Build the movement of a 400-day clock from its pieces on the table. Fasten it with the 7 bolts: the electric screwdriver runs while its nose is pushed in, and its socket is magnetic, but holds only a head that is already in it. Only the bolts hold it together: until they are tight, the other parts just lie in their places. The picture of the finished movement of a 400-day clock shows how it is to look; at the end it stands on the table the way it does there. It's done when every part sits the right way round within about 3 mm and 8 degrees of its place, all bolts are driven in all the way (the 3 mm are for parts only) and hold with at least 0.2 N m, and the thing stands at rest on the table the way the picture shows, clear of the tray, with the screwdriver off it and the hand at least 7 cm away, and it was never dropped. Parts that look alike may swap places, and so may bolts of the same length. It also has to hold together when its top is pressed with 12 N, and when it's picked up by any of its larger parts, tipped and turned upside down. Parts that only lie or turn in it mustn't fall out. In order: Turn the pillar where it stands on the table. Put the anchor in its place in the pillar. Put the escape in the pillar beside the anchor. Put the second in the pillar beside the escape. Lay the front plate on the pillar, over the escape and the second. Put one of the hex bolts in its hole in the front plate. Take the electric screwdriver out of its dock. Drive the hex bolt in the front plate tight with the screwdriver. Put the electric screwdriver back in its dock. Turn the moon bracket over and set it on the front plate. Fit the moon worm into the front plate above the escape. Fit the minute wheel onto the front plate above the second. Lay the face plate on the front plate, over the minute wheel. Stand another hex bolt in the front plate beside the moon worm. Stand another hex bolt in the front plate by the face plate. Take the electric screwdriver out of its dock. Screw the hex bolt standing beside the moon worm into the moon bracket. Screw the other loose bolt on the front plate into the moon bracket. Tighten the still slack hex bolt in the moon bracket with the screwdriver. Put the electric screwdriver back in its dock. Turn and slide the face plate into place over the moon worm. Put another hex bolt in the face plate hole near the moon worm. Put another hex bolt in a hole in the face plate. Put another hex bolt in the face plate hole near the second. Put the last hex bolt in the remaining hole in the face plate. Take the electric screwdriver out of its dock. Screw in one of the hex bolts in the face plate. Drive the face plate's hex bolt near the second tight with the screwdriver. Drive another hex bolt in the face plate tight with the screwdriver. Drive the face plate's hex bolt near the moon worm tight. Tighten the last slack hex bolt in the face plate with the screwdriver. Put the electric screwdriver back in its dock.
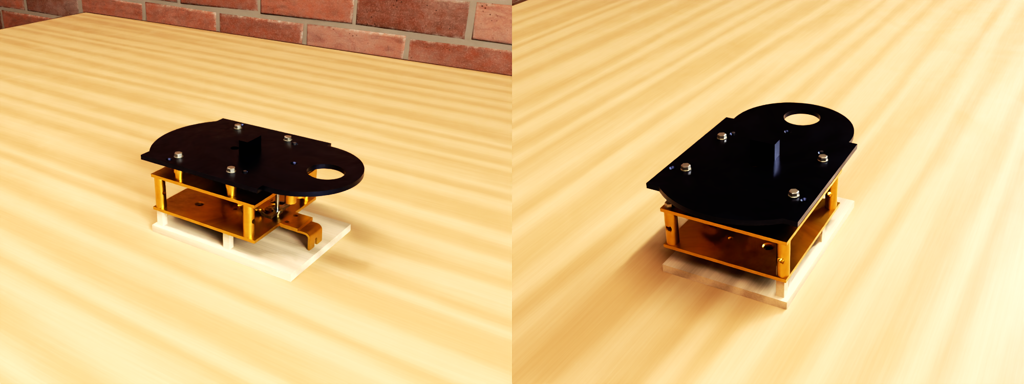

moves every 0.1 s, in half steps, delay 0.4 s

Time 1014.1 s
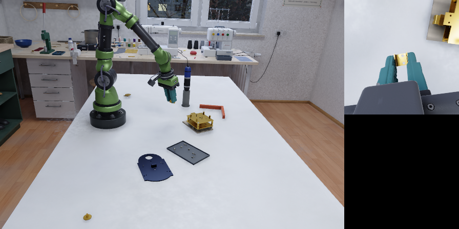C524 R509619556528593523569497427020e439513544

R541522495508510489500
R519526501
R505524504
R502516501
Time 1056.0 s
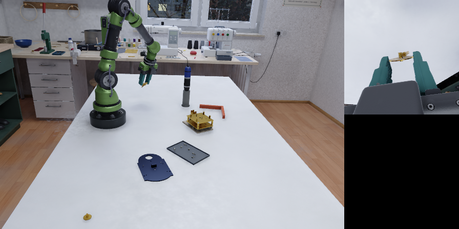C524 R468618617483597515424497436036e444514557

R554518450449532478500
R550530452451530482500
R544546456455528484500
R539556459458528489500
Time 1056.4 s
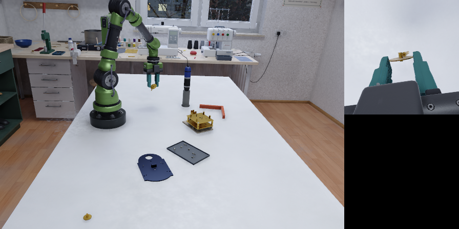C524 R482619607505598483409497458036e448517564

R536558464461524492500
R530554470469520492500
R520540480479514495500
R511524488488508499500
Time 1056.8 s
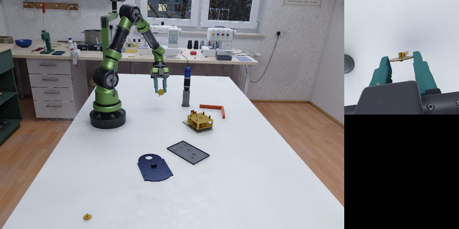C524 R492627597509585448402498480036e459527580

R504510495496502499500
hold
hold
hold
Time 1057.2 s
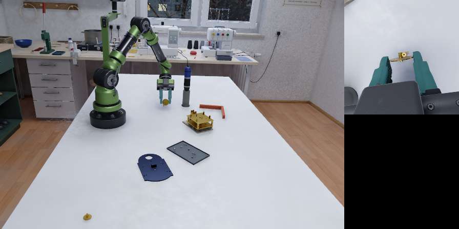C524 R498637591504572431400500494036e466537590

hold
hold
hold
hold
hold
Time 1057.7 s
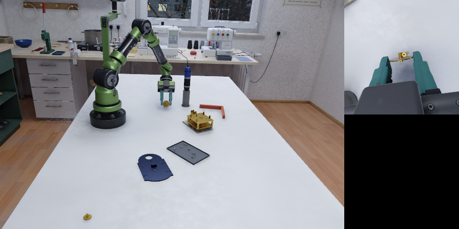C524 R498638591504572430400500494036e465537590

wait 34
R502502501
R502510501
R501516498
R501516498
R500514500
hold
hold
hold
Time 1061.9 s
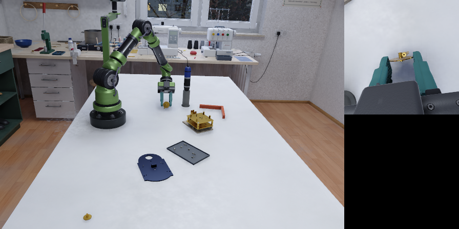C524 R499640591504572430400500494036e466539591

hold
hold
hold
hold
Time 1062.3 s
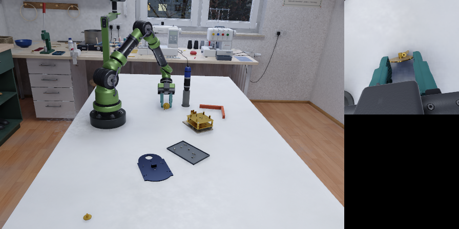C524 R499641591504572430400500494036e467539591

hold
hold
hold
hold
hold
hold
R500502497500500500516
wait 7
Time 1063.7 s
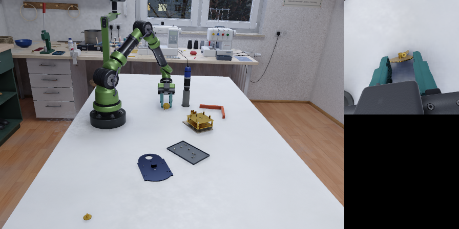C524 R499641591504572430400500494044e467539591

hold
hold
hold
hold
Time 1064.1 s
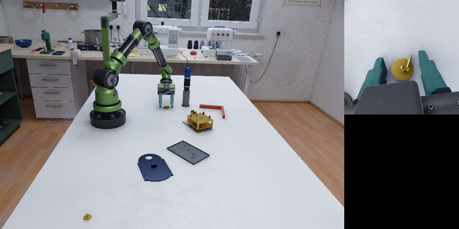C524 R499641591504572430400500494052e467539591

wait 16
R500496503
R500480507
R499466512
R501460513
R500464510
R501480506
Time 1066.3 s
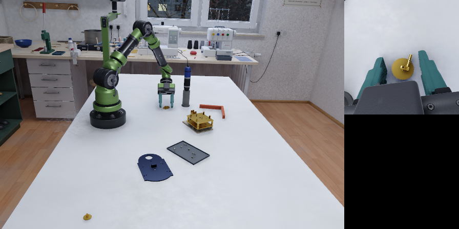C524 R499640592504572430400500494052e466539591

hold
hold
hold
hold
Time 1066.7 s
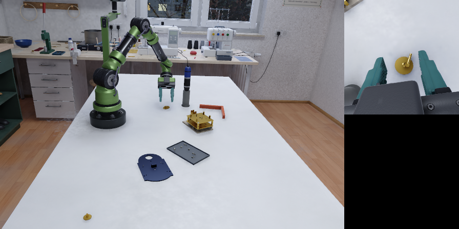C524 R499633594504572430400500494052e464536589

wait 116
R500500500500500500503
R500500500502494501500
R502500501503486502496
R502500501508474503500
R504502501511462505494
R506502502514452508500
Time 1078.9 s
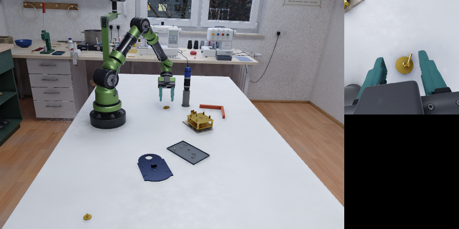C524 R499633594504572430400500494052e464535589

R505502504516446509488e485466459
R503502502515440511500
R503502502512438514500
R502502504511440515500
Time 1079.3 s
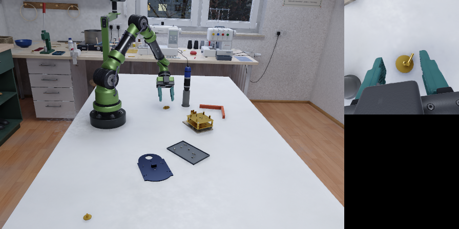C524 R499633594515575436403498476055e461532586

R499502504511440515496
R499502504509440519500
R498502503506440519500
R496502502504440518500
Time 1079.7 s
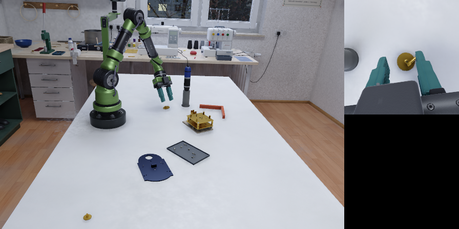C524 R500633594533584458427495432043e456523575

R496502502503440520497
R497502500500440520500
R496502499496440519500
R494502498494438518500
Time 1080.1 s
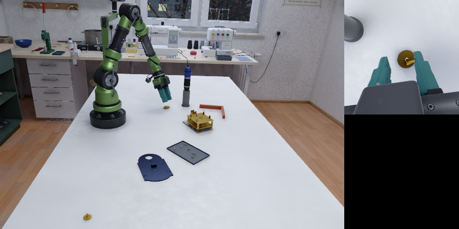C524 R500634595536591479466492406039e454519566

R494502498493438520496
R494502498491438519500
R495502496488438516500
R494502495488438513500
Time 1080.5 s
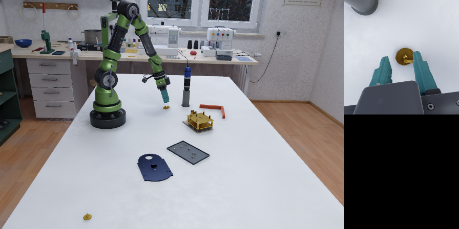C524 R499634595528596493512489401036e455518560

R494502495485438514500
R495500494483440513500
R497500493483442510503
R497500493485448507500
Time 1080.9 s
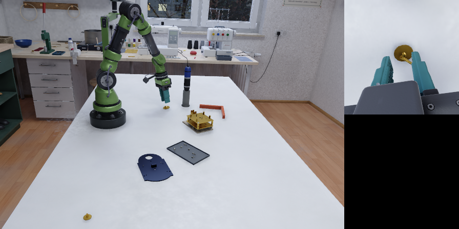C524 R498635594518598497556487418032e458518556

R498500496488456503500
R500500497490468503500
R498500499493480503497
hold
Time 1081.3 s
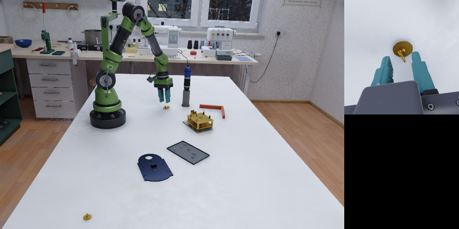C524 R497635593512599492587486452032e462520555

R500500500500498500500
hold
hold
hold
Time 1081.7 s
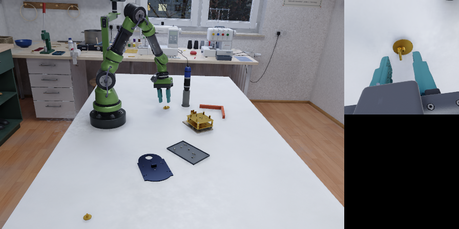C524 R496635592512599488595485472035e462520556

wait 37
R500500500500500500497
R501506498500506500500
R500518497502516501500
R500524497500516503500e524512500
R501524496500510503500
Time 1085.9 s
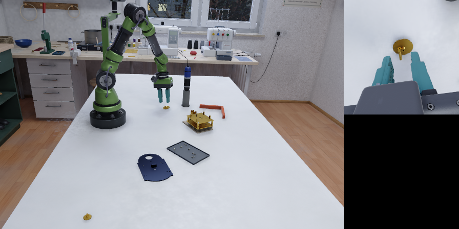C524 R496635592512599488595485472030e462520556

R502522497500504500497
R502520497
R501512498
hold
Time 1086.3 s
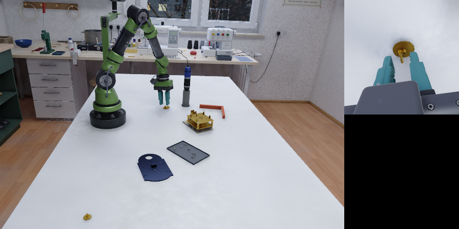C524 R497639592509599488592487463027e467522556

R500502500
R500500500500500500497
hold
R500500500500500500497
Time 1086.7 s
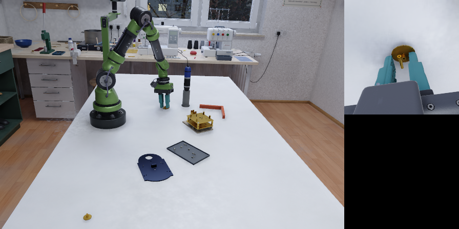C524 R497642591510599488592486463024e468524557

hold
R500500500500500500497
hold
R500500500500500500497
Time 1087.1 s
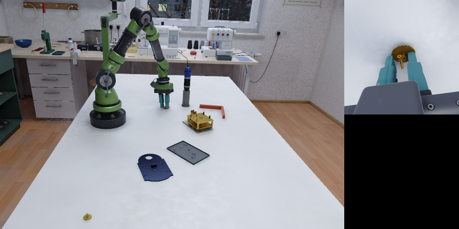C524 R497642591510599488592486463018e468524557

hold
R500500500500500500497
hold
hold
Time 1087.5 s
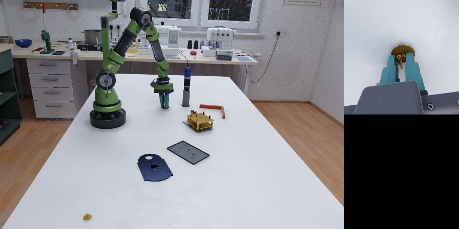C524 R497642591510599488592486463013e468524558

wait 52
R500498500
R500494500
R500486500
R500472497500502500500
R503456492502508501500
R510438483500522503500
R517426473499534504500
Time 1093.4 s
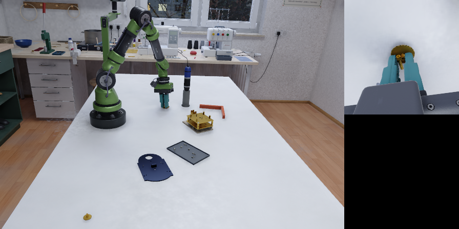C524 R497640591510599488592486463013e467523557

R521426468499542504500
R524434463499546504500
R530450462501552506500
R531468463501556506500
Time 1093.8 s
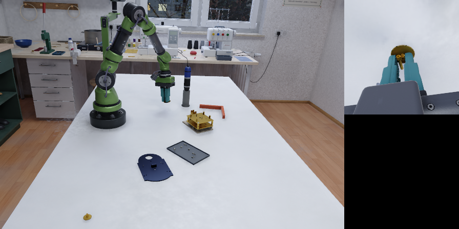C524 R499628588506599487585488449013e459518552

R532482459501556506500
R532492456502558504500
R533496455502560504500
R534498456504560505500
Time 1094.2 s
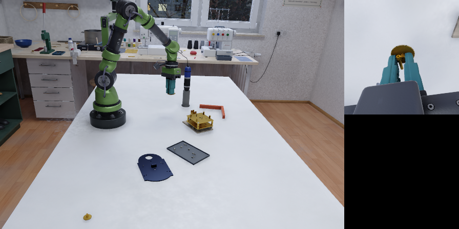C524 R505616580497599487560491421013e455516549

R536500457505560504500
R535502459503562502500
R537500460503562502500
R539500459504560501500
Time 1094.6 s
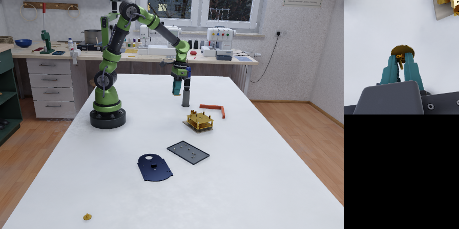C524 R512615570489599492520495402013e459518546

R539500459504560501500
R538502458507560500500
R537504455507562500500
R538506454506562499500
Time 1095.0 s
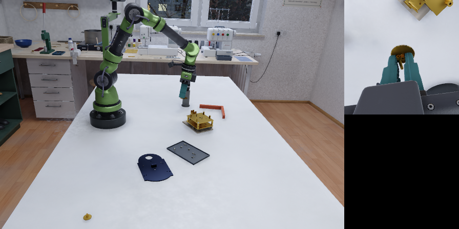C524 R519615562485599500479497402013e462519544

R538510458506558499500
R534514463504552498500
R530520470504544498500e517512480
R522526479503532500500
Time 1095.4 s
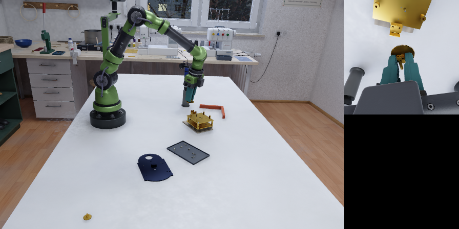C524 R528616552488599513433502426013e467522539

R511530488501516498500
R502528497
R498520499
R499510502
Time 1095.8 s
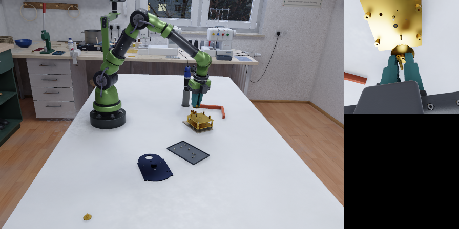C524 R535620545494598519412504452013e471525535

hold
R500502500
hold
R500500500
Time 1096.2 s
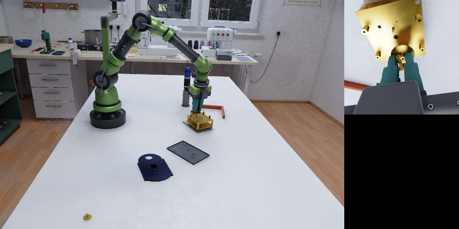C524 R535625545495598519412505454013e473526535

hold
hold
hold
hold
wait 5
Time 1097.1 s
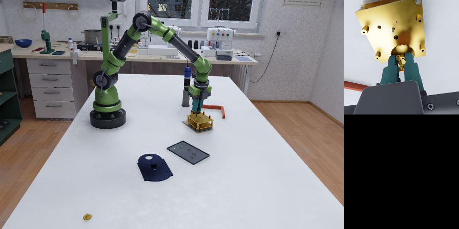C524 R535625545495598519412505453013e473526535

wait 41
R499500502
R499500504
hold
hold
hold
hold
hold
hold
hold
hold
hold
hold
hold
hold
hold
hold
R500504500
R500508500
R500508500
hold
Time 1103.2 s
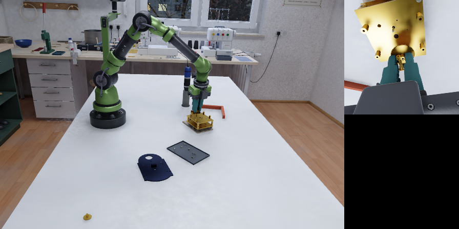C524 R535625545495598519412505453013e473526535

hold
hold
hold
hold
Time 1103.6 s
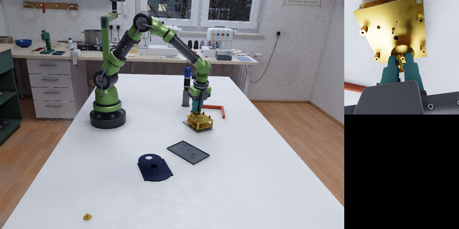C524 R535626545495598519412505453013e473526535

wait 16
R500504500
R500512500
R500516500
R499512502
hold
hold
hold
hold
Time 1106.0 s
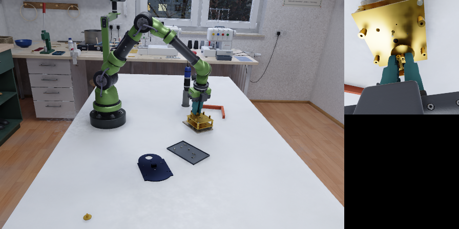C524 R535628545495598519412505453013e475527535

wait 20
R502500501500500500508
hold
hold
hold
R500500500
hold
hold
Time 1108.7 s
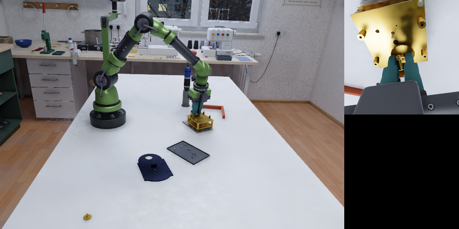C524 R535629545495598518412505453021e475527535

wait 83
R500496500
R500492500
R500484500
R500476497
R495468489500502500500
R489466475498508499500
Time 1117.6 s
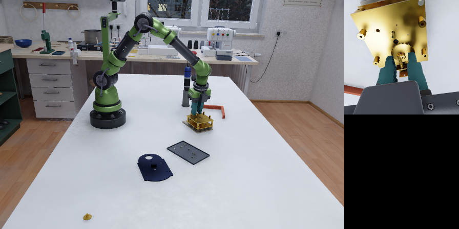C524 R535628545495598519412505453021e474527535

R473482448494514498500
R458500422490522497500
R451510408488526496500
R452512403487526498505
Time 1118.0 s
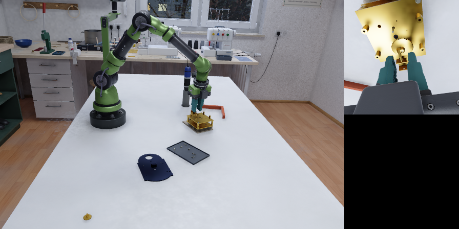C524 R534622544496598518411505454021e470524535

R453512404487526498500
R454510407487526498500
R451510408487526501500
R449510406487526501505
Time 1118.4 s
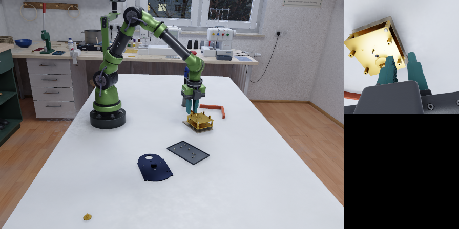C524 R525622527501599511405504470021e462520534

R448510408487526501497
R450510409486526502500
R449510406486526502500
R449510404486526502500
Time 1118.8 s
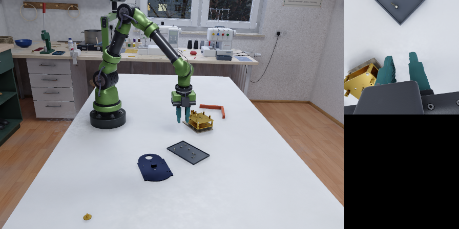C524 R515625506503600501401503488026e458519531

R449508404486526502500
R449508404486524502500
R450508405488526503505
R452508406486526505500
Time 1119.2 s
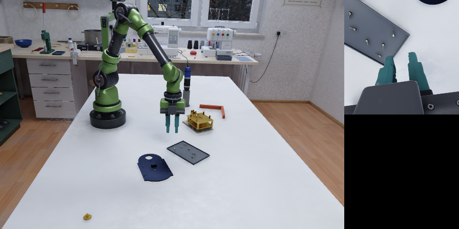C524 R504627486501600491400502508023e458519528

R451508408486526505500
R450506409488526506500
R449504411488526506497
R447502412488526506500
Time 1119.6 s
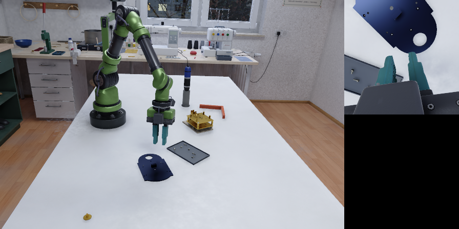C524 R493629465497598482404502527023e460522522

R446500411488526506500
R445498408489526509500
R444498407489526509500
R445500408490526507500
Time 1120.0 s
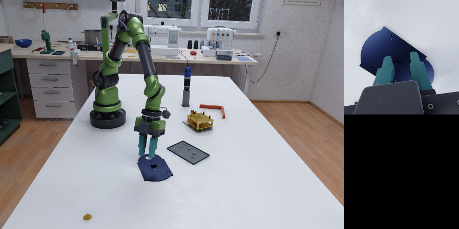C524 R482630445488596475411501545028e464527514

R447504410490526507500e506548445
R450508412490524510500
R447512412490524510504
R447514412490524510500
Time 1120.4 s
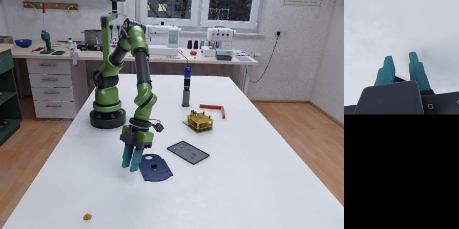C524 R469630425477593471422500562025e468536504

R452518423491522509500e503578445
R463520439494518508497
R477516456496512505500e502560470
R487510473498506503500
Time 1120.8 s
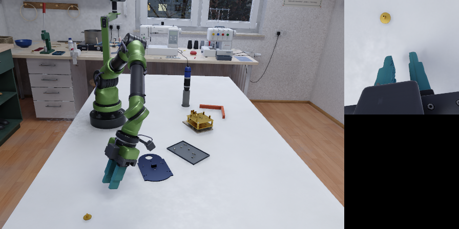C524 R458632406465589471435499576025e469550490

R497504488497502500500
hold
hold
R500500500
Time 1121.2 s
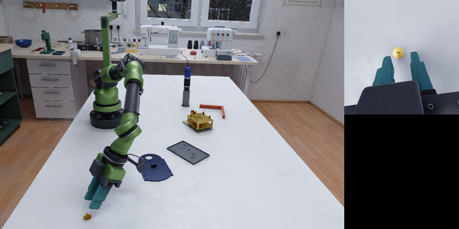C524 R451635394457586473445499583026e469563483

hold
hold
hold
hold
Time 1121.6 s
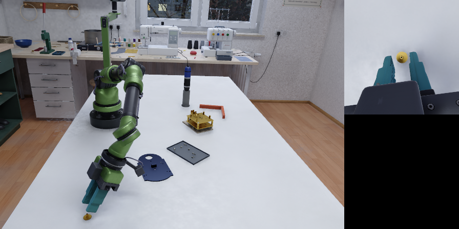C524 R451636393457586472445500584026e468564483

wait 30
R500500500502500501495
R495510496e505514496
R490520490500500500495
R488524489e500526490
R487524491501500498504
R494516495500500500504
R497506498
